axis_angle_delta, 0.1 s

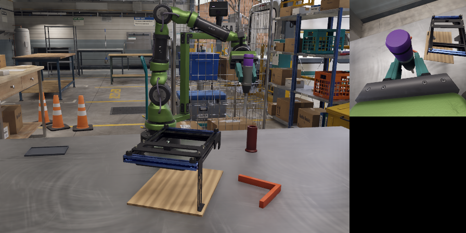R 365 32 303, 50 -65 -57, -79 -61 0, 36. Camera 859 -1052 431, -58 78 -22, 80 60 0

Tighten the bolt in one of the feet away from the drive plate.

position: -0.3 -4.1 0.3; rotation: 0.00 0.00 -1.00 9.0; gripper: 0.0
